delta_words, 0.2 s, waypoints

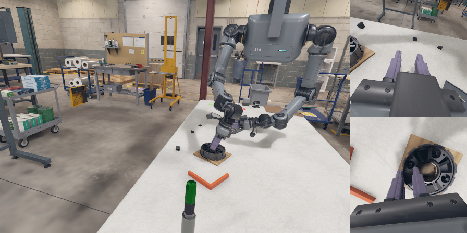R 214 469 871, -33 94 7, 20 0 98, 20. L 347 445 1101, -91 27 30, 31 -1 95, 31. Base. Camera 549, 1 34 94, 100 -4 0

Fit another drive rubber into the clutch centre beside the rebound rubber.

R right 1 down 2 close 9 L right 0 tipnear 1 tipright 1 B500500500
